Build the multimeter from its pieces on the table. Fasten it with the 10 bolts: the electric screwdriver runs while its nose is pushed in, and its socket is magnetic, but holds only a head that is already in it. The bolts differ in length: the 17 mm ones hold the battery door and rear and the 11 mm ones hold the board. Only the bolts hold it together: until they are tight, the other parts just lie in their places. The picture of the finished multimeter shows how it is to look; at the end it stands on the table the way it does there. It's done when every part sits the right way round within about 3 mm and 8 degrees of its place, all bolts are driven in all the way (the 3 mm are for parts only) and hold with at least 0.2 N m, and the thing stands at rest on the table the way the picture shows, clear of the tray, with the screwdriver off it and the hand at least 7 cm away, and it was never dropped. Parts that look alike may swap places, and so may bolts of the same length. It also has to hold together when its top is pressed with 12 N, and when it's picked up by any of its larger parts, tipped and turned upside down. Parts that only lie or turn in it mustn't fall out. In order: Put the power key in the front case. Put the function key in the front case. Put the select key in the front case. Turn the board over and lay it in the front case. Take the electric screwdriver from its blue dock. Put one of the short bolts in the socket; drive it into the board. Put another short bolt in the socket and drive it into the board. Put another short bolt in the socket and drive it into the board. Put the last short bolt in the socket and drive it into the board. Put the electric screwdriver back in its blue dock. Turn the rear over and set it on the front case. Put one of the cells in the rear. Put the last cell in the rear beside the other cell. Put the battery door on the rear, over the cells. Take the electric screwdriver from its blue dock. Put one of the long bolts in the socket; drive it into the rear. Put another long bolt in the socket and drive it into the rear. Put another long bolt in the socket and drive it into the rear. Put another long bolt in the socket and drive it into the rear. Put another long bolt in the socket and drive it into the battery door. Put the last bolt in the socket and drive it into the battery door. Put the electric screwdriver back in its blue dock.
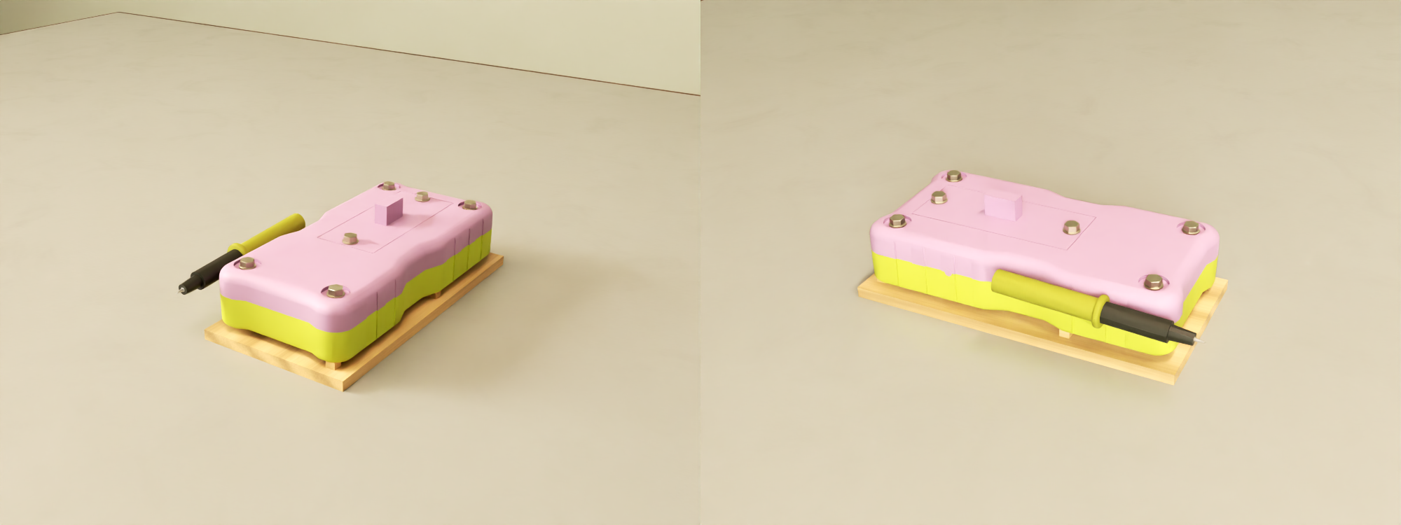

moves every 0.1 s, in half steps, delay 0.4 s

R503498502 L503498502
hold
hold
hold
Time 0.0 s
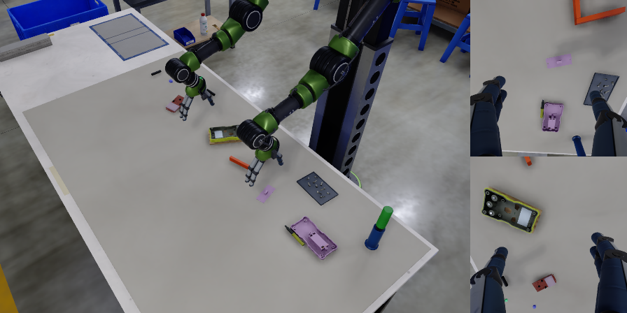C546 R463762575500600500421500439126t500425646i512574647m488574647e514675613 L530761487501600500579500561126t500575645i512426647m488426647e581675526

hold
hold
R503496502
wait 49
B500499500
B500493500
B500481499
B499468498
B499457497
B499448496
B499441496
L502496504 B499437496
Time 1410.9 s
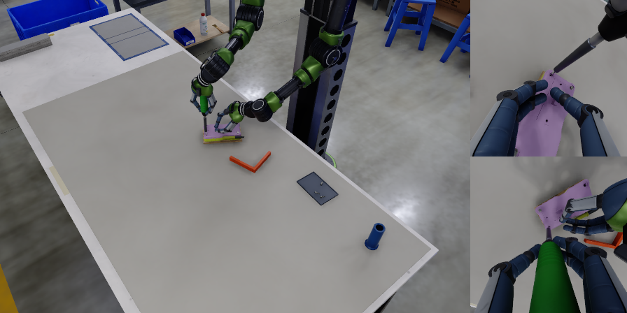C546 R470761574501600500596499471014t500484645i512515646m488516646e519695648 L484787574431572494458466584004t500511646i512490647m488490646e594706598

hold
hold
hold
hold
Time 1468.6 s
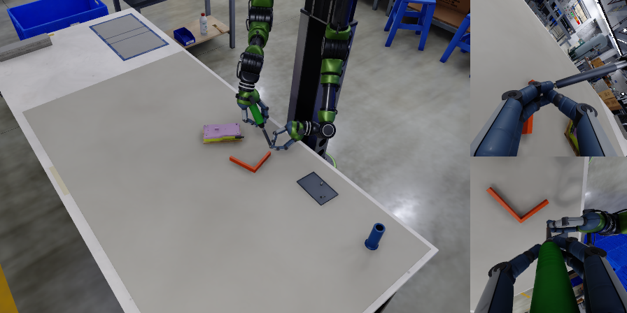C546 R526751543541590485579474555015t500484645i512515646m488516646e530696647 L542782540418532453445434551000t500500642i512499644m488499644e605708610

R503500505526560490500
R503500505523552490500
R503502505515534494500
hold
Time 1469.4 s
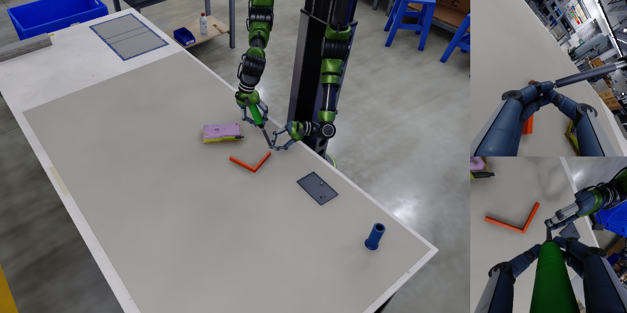C546 R526751544541590483591459505015t500484645i512515646m488516646e530692640 L542782540418532453445434551000t500500642i512499644m488499644e605708610

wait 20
R502500504
R501498506
R499498504
R499496504
hold
hold
R502500504
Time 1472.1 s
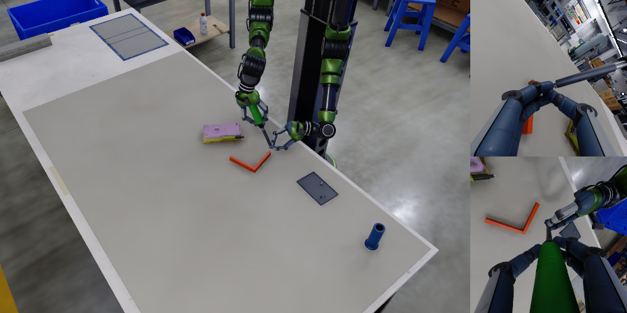C546 R526751544541590483591459505015t500484645i512515646m488516646e530692640 L542782540418532453445434551000t500500642i512499644m488499644e605708610

R502502504500498500500
R502502504493482502500
R503502502484462508500
R503502502476446511500
R502502501473440512500
R500500500473440512500
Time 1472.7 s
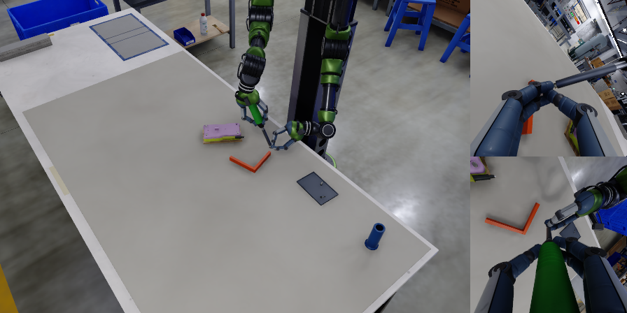C546 R526751544541590483591459507015t500484645i512515646m488516646e530692640 L542782540418532453445434551000t500500642i512499644m488499644e605708610

R501500498477446510500
R504500498489476504500
R506500502507516498500
R505500504519546492500
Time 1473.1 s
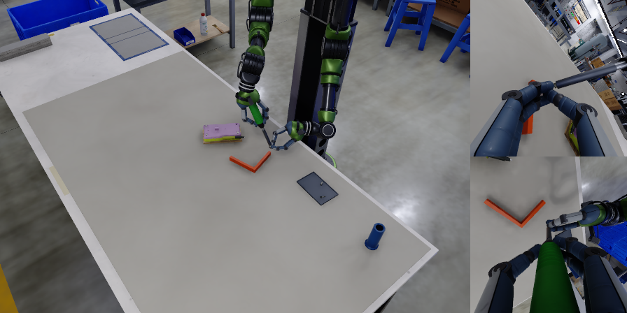C546 R526751544541590484585469542015t500484645i512515646m488516646e530696646 L542782540418532453445434551000t500500642i512499644m488499644e605708610

R503500505526560490500
R501502506527562488500
R499502507527564488500
R498502506527564488500
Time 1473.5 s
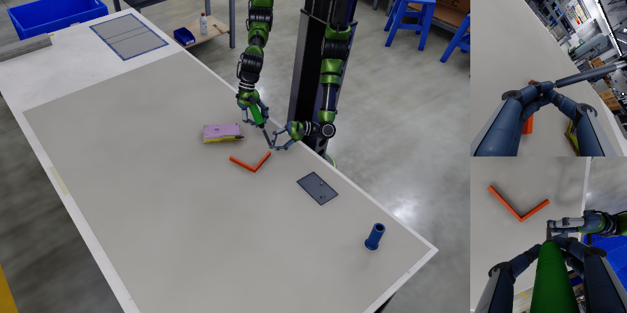C546 R526751543540590484585469543015t500484645i512515646m488516646e530695645 L542782540418532453445434551000t500500642i512499644m488499644e605708610

R499500504528564487500
R502500504530564488500
R505498504530564488500
R506500505526560490500
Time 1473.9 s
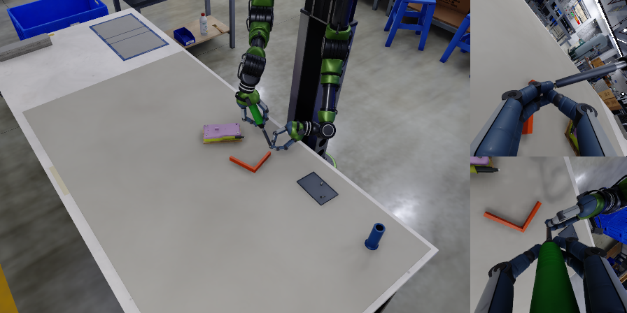C546 R526751544541589483591458499015t500484645i512515646m488516646e530692640 L542782540418532453445434551000t500500642i512499644m488499644e605708610

R504500508523552490500
R501502506508520496500
R499502504495482503500
R499502502480452510500
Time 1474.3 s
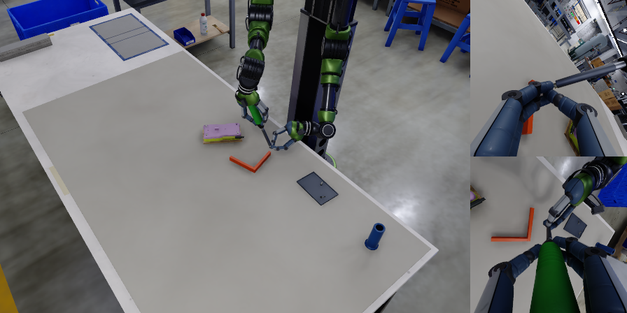C546 R526751544541589482581455463015t500484645i512515646m488516646e529687633 L542782540418532453445434551000t500500642i512499644m488499644e605708610

R500500500476440511500m500478490
R502500501473438512500
R503500502475440513500
R505502504480456510500
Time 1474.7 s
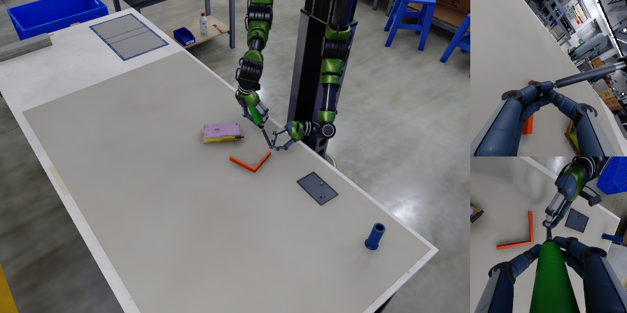C546 R526751544541589482582455464015t500484645i512515646m488516646e529687633 L542782540418532453445434551000t500500642i512499644m488499644e605708610

R505502504
hold
hold
R503502502
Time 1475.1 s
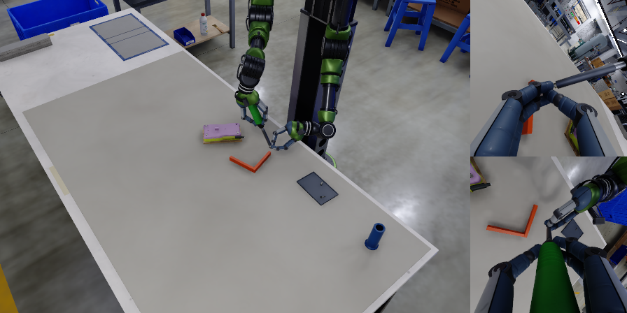C546 R526751544541590484591459501015t500484645i512515646m488516646e530691639 L542782540418532453445434551000t500500642i512499644m488499644e605708610

hold
hold
hold
hold
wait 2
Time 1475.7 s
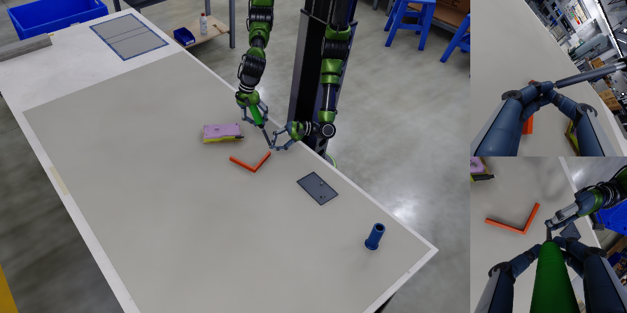C546 R526751544541590483591459505015t500484645i512515646m488516646e530692640 L542782540418532453445434551000t500500642i512499644m488499644e605708610

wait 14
R502496504
R499490504
R495484506
R492480507
R492480504
R495486503 L500500503
hold
hold
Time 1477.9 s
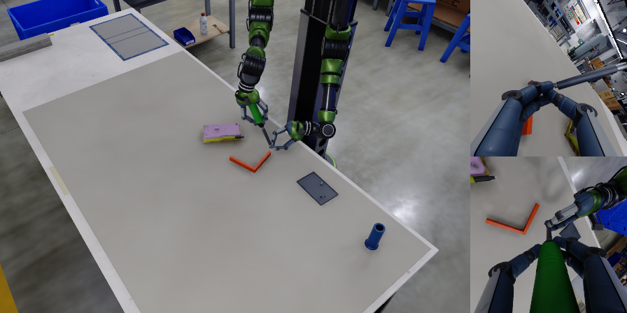C546 R526750544541590483591459505015t500484645i512515646m488516646e530692640 L542781540418531453445434551000t500500642i512499644m488499644e605708610

hold
hold
hold
R499492502
R496486499
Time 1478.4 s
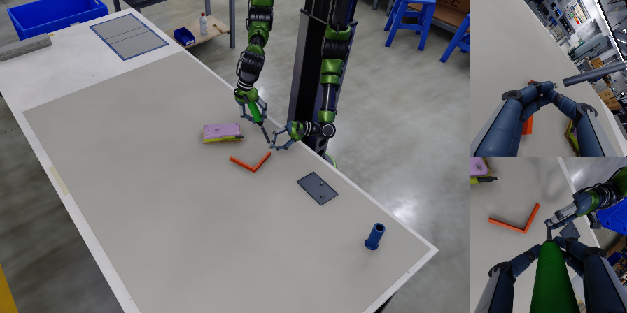C546 R525749544541590483591459505015t500484645i512515646m488516646e529692640 L542782540418531453445434551000t500500642i512499644m488499644e605708610

R494482498
R493480499
R494484501
hold
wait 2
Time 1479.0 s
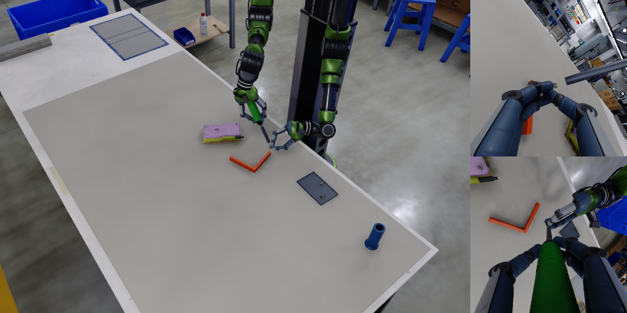C546 R524747544541590483591459505015t500484645i512515646m488516646e529692640 L542782540418531453445434551000t500500642i512499644m488499644e605708610

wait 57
R503502502
R505512504
R508520503
R508522503
R508516503
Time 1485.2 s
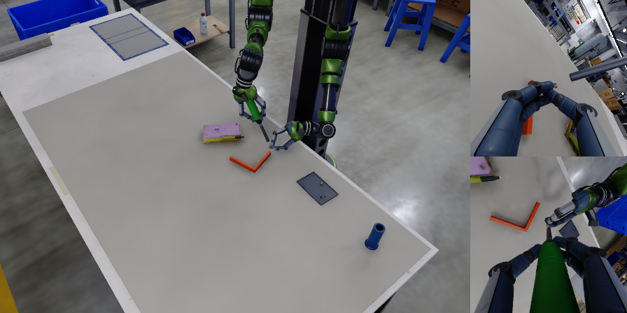C546 R524746544541590483591459505015t500484645i512515646m488516646e529692639 L542782540418531453445434551000t500500642i512499644m488499644e605708610

hold
hold
hold
hold
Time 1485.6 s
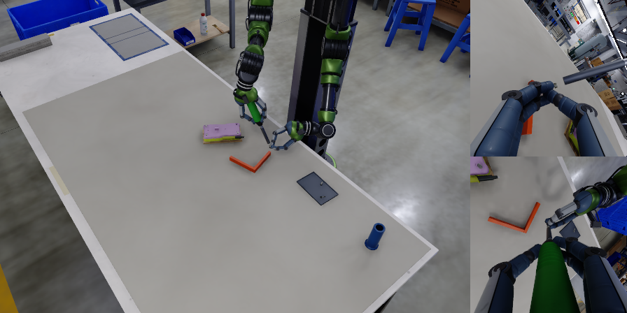C546 R525749544541590483591459505015t500484645i512515646m488516646e529692640 L542782540418531453445434551000t500500642i512499644m488499644e605708610

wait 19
R502500501
R503502502
R503504502
R502502504
R502502504
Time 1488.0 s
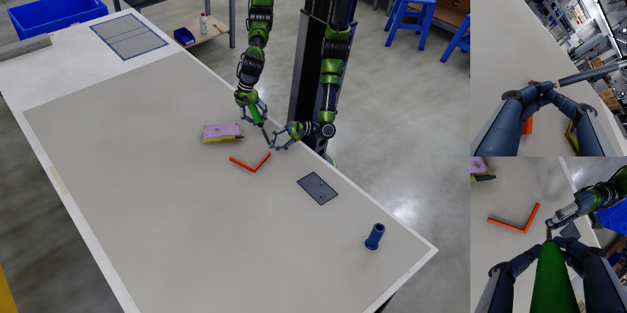C546 R525750544541590483591459505015t500484645i512515646m488516646e530692640 L542782540418531453445434551000t500500642i512499644m488499644e605708610

R502500504503504500500
R501502506511522496500
R501502506519542492500
R499502504524556489500
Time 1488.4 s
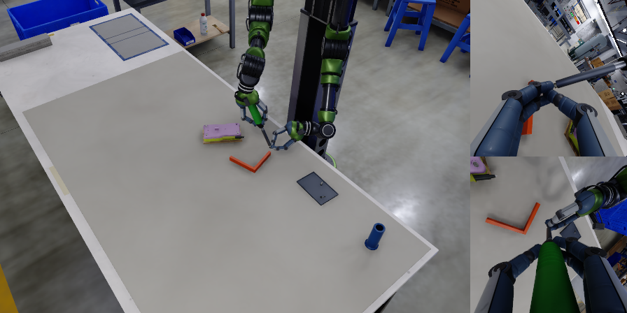C546 R526751544541590483591459505015t500484645i512515646m488516646e530692640 L542782540418531453445434551000t500500642i512499644m488499644e605708610

R500500503527560488500
R500498503526558490500
R502498504521548493500
R503500505506512499500
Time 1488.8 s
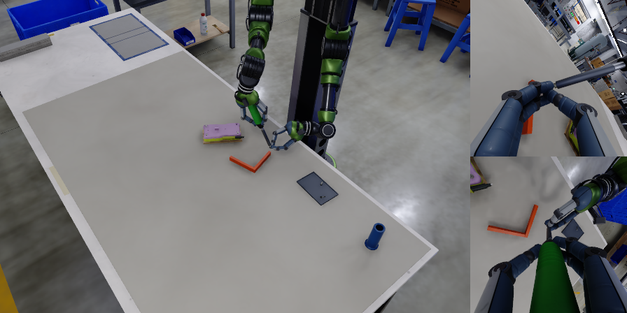C546 R526752544541589483588456483015t500484645i512515646m488516646e529689636 L542782540418532453445434551000t500500642i512499644m488499644e605708610

R502500504488474506500
R502500504477446510500
R502500504473438512500
R503500502472436513500
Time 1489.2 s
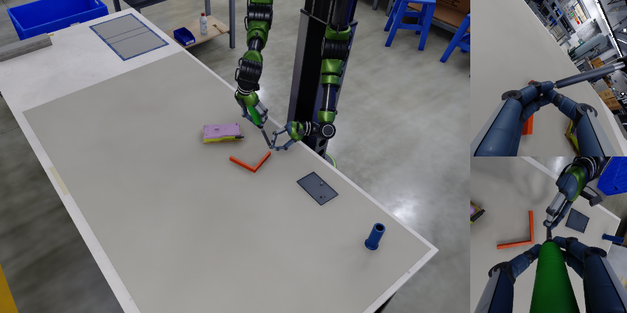C546 R526752544541589482577455455015t500484645i512515646m488516646e528685631 L542782540418532453445434551000t500500642i512499644m488499644e605708610

R503500500472436513500
R503500500472436513500
R503500500473436512500
R503498502473436512500
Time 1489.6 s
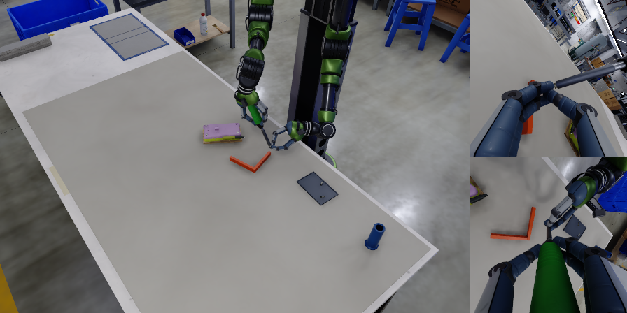C546 R526751544541589483589457489015t500484645i512515646m488516646e529690637 L542782540418532453445434551000t500500642i512499644m488499644e605708610

R503498502473438512500
R502496504473444512500
R500496503480456510500
R499496504496492502500
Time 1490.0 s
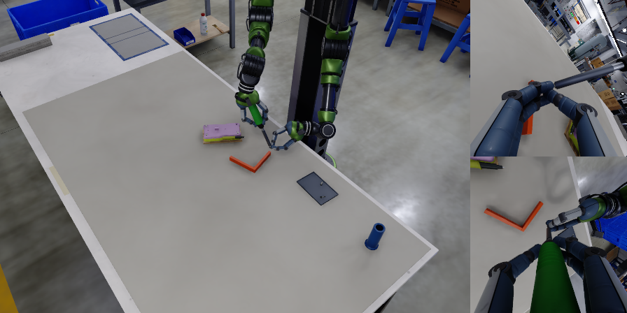C546 R526752544541590485589465530015t500484645i512515646m488516646e530694643 L542782540418531453445434551000t500500642i512499644m488499644e605708610

R498496503512528494500
R499498502521552489500
R498498499527560488500
R500498500527560488500
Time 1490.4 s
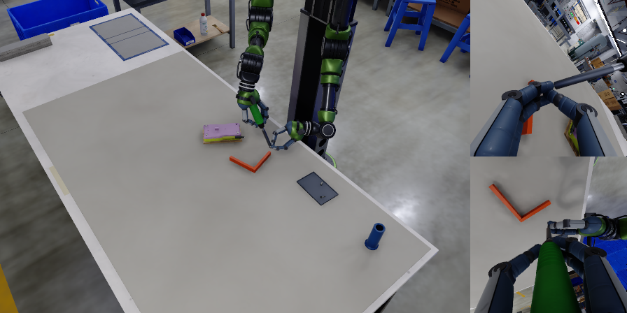C546 R526752544540591485579475556015t500484645i512515646m488516646e530697648 L542781540418531453445434551000t500500642i512499644m488499644e605708610

R499496502523556490500
R500498503515538494500t500521491
hold
hold
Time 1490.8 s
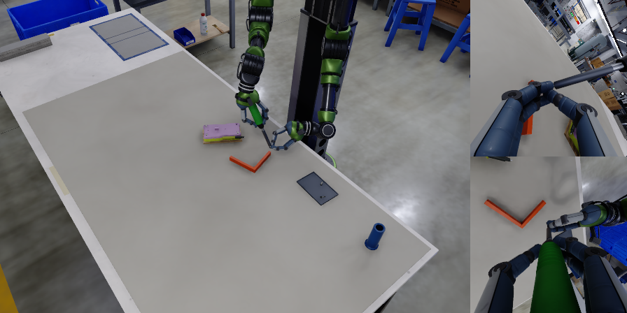C546 R526752543541590484590463523015t500484645i512515646m488516646e530693642 L542782540418531453445434551000t500500642i512499644m488499644e605708610

hold
R500498503500500500500
hold
hold
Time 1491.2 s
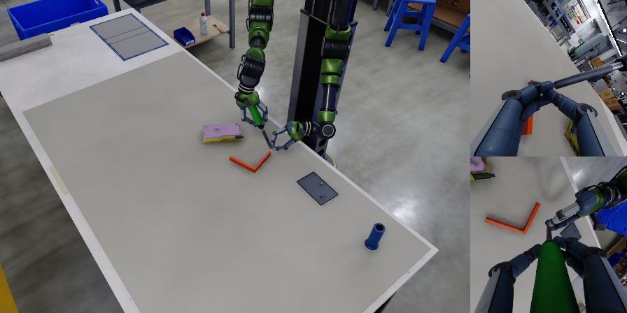C546 R526752543541590484591459505015t500484645i512515646m488516646e530692639 L542782540418531453445434551000t500500642i512499644m488499644e605708610

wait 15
Lt500482488i500516492m500515492
Lt500487493i500511495m500511495
Lt500491496i500507497m500507497
Lt500494497i500505498m500505497
Lt500496498i500504499m500504498
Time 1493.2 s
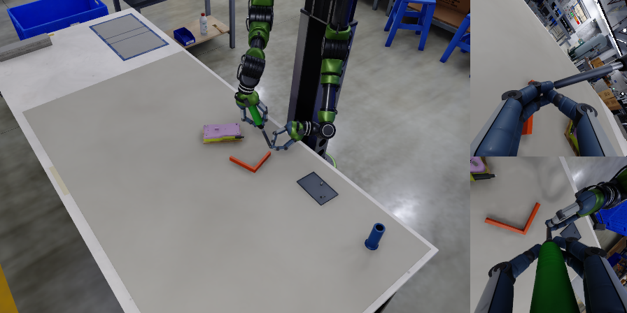C546 R526752543541590484591459505015t500484645i512515646m488516646e530692639 L542782540418531453445433551000t500500642i512499644m488499644e605708610

Lt500497499i500503499m500504498
L502498501t500498499i500502499m500504498
L503500500m500503499
L506504499t500498500i500501500
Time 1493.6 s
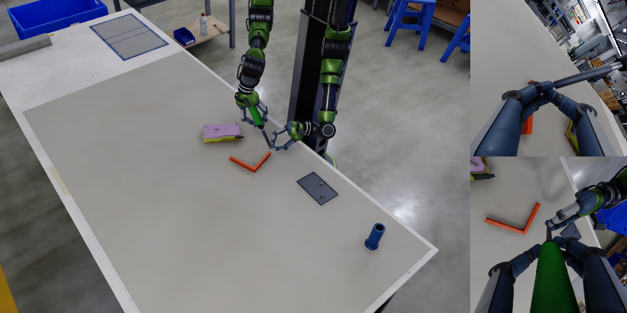C546 R526752543541590484591459505015t500484645i512515646m488516646e530692639 L542782540418531453445434551000t500501643i512499645m488497646e605708610

R500496503 L507510498t500499500m500502499
Rm500479490 L508514499
L508518499t500499500i500501500e497496462
L508516499
Lm500502500
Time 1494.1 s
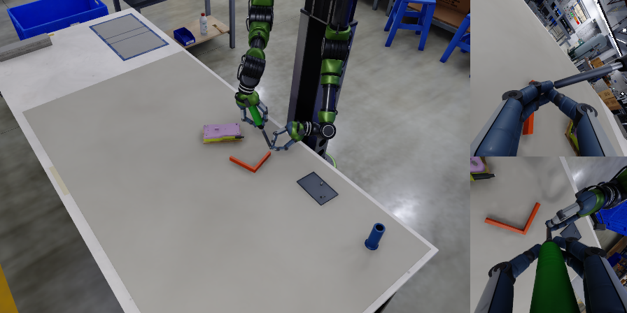C546 R526752543541590484591459505015t500484645i512515646m488516646e530692639 L542782540418531453445433551000t500502644i512498645m488497646e604708608

L502504501t500499500i500499500
Lt500501500m500502500
Lm500501499
Lt500501500
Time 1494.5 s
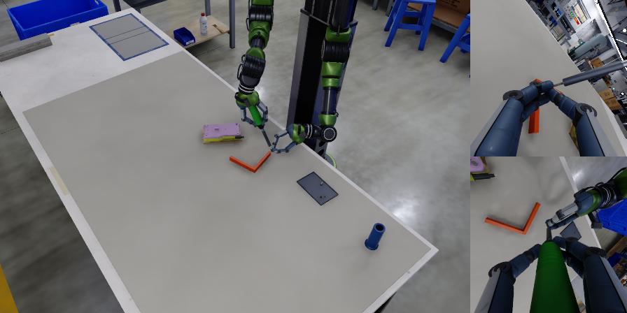C546 R526752543541590484591459505015t500484645i512515646m488516646e530691639 L544785539418531453446433551000t500502644i512499645m488496646e604707603

Lt500499500m500502499
Li500501500
hold
Li500500501
Lt500501500m500501499
Li500499500
Li500499500m500501500
Lt500499500i500500499m500502500
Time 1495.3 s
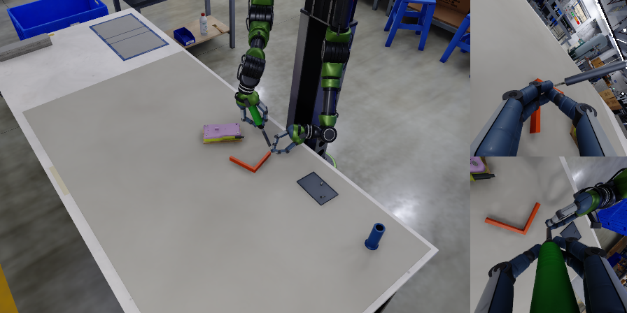C546 R526752543541590484591459505015t500484645i512515646m488516646e530691639 L544786539418531453445434551000t500503645i512498646m488496647e604707603

hold
Lm500502499
Lt500501500i500500501m500501499
Li500499501
Lt500501500
Lt500499500i500501500m500502499
hold
hold
Lt500501500i500499500m500501500
hold
hold
Lt500499500i500500499m500502499
Li500501500
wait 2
Lt500501500i500499500m500501499
Lm500501500
Lt500499500
Li500501500m500502500
Li500501500m500502499
Lt500501500i500499500m500501499
Lm500500499
Li500499500
Lt500499500i500501500m500502499
Lt500498499m500503499
hold
Lt500499500m500502500
Lm500502499
Lm500501499
Lt500501500i500499500m500501499
R499496504
R496492505 Lt500500499i500501500
R493486509 Lt500498499m500502499
R487482520502502504500 L499498504497502500500i500502499m500503499
R479482540504506508500 L494498508491508498500i500501499m500502499
R468490567509512515500 L485500516480516497500t500502501i500497500m500499500
R458500592512516520500 L475502529467528494500t500506501i500493501m500495500
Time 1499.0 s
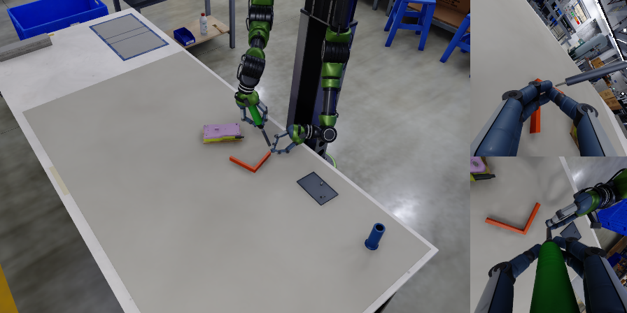C546 R525751544541590484591459505015t500484645i512515646m488516646e530691639 L544786539418531453445434551000t500504644i512498646m488496646e604707603

R453508608516520522500 L466502540453538491500t500508501i500493501m500494500
R453514615516520525500 L460502545445546490500
R452520620517522526500 L457500545442550490500i500497500
R453522621517522526500 L455500544440550489500t500501500
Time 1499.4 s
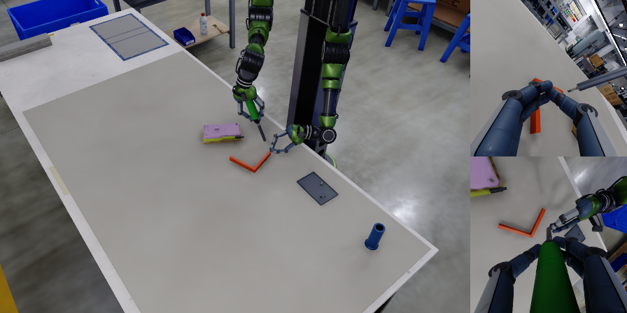C546 R520750553534593485594466498015t500484645i512515646m488516646e530695646 L541786541414528456449440562000t500505645i512495646m488495646e603707599

R452520620517522526500 L454500545440550489500
R455518612517520524500 L453502544440550489500
R460524596514518521500 L453502544441550487500
R472528572510512516500 L453500544443550488500
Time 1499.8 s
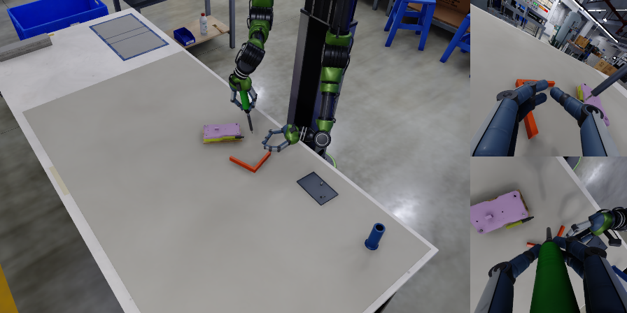C546 R512753573518598491597481483015t500484645i512515646m488516646e532702660 L534786549406521473468469589004t500511645i512490646m488490646e601706592

R485530542507508511500 L454500545441550487500
R495524519 L454498545442550490500
L453498544440550489500
R500504503 L451496543442550490500
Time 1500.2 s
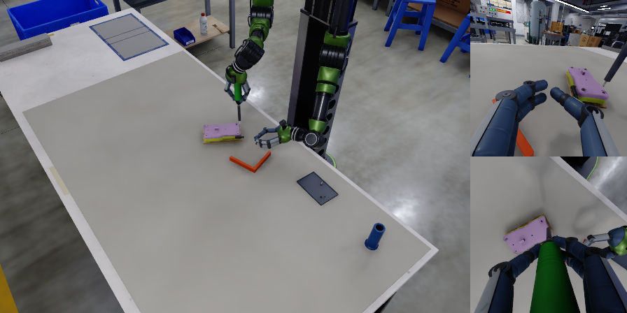C546 R504757590504600498596495471015t500484645i512515646m488516646e533705671 L526787557403522495495505600004t500511645i512490646m488490646e600706593

L451496543440550489500
L451496546440550489500
L453498547440550489500
L455498548442548490500
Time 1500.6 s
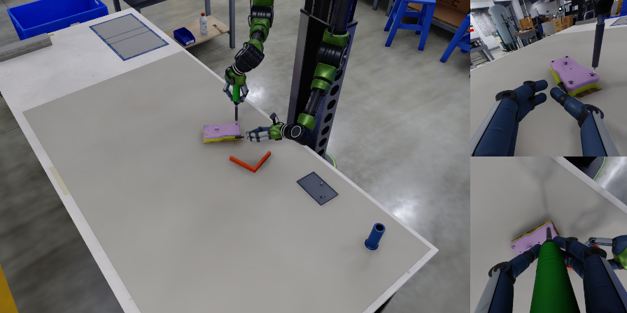C546 R504761592502600500595498470015t500484645i512515646m488516646e533705672 L517787565406530515526538589004t500511645i512490646m488490646e599707596

L455498544445546490500
L459498539451540492500
L468498531462532493500
L480500522474522495500
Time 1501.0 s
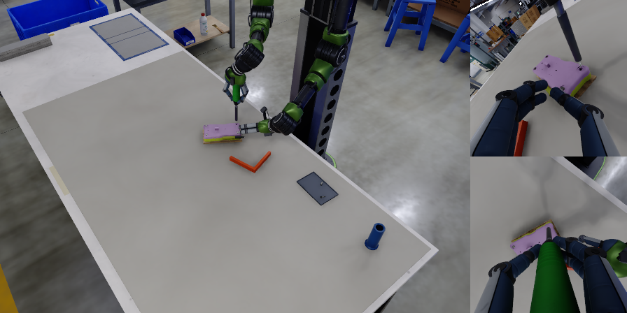C546 R503761593502600500595498470015t500484645i512515646m488516646e533705672 L508787574416545530554565554004t500511645i512490646m488490646e599707599

hold
hold
hold
hold
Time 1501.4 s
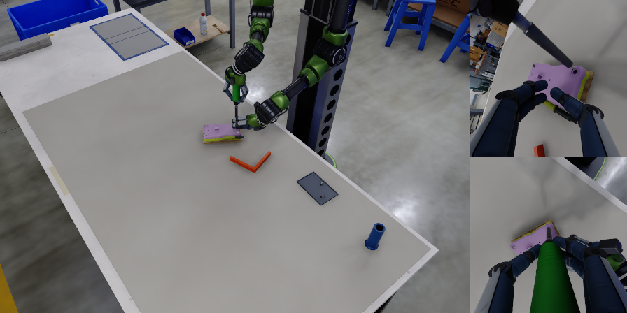C546 R503761593502600500595498470015t500484645i512515646m488516646e533705672 L503788579424555533564571529004t500511645i512490646m488490646e598707600

hold
hold
hold
hold
hold
hold
hold
hold
hold
hold
Ri500486494
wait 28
Rt500522490
hold
hold
hold
hold
hold
hold
hold
hold
hold
hold
hold
hold
hold
hold
hold
hold
hold
R504498498
R505502494
R505504494
R502504497
R502502501
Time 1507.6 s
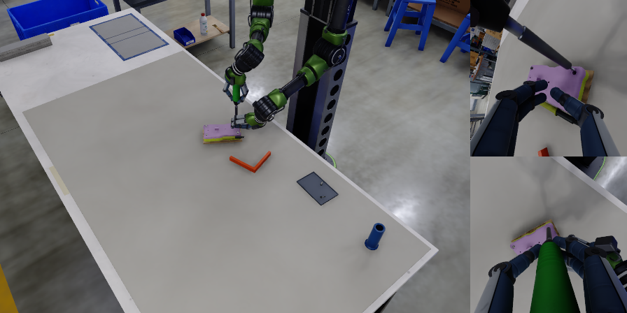C546 R503761593502600500595498470015t500484645i512515646m488516646e533705672 L503788579425556534565571526004t500511645i512490646m488490646e598707600

hold
hold
hold
hold
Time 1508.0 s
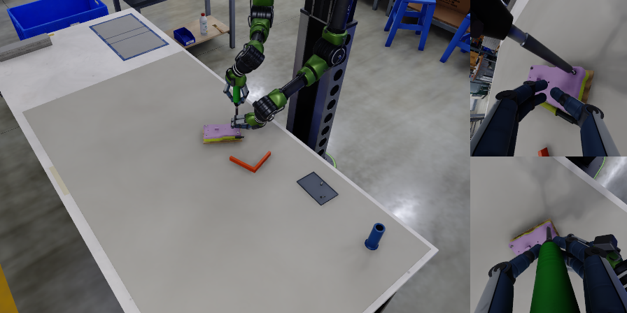C546 R504762591502600500595498470015t500484645i512515646m488516646e533705671 L503788579425556534565571526004t500511645i512490646m488490646e598707600

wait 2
R500498503
R500500503
hold
R502500504
R502500504
R500500503
hold
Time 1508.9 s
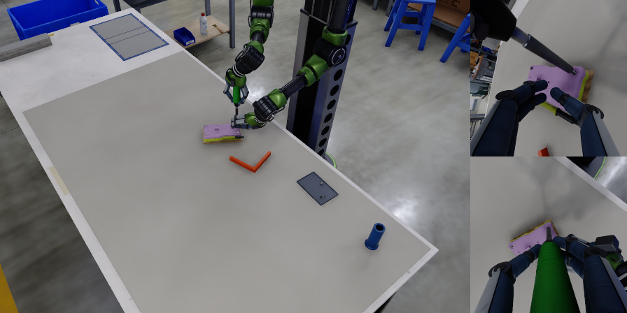C546 R504762591502600500595498470015t500484645i512515646m488516646e533705671 L503788579425556534565571526004t500511645i512490646m488490646e598707600

R500498500
R501498498
hold
R503500500
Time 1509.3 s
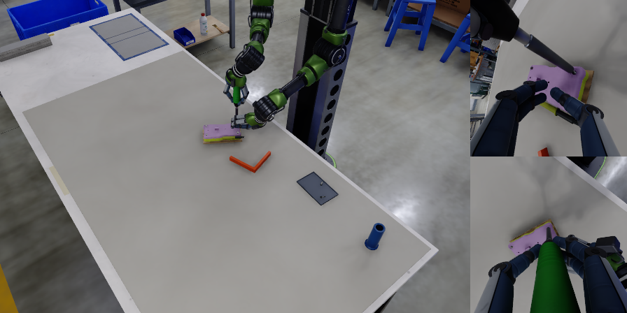C546 R504763592502600500595498470015t500484645i512515646m488516646e533705672 L503788579425556534565571526004t500511645i512490646m488490646e598707600

R503500502
hold
R503500505
hold
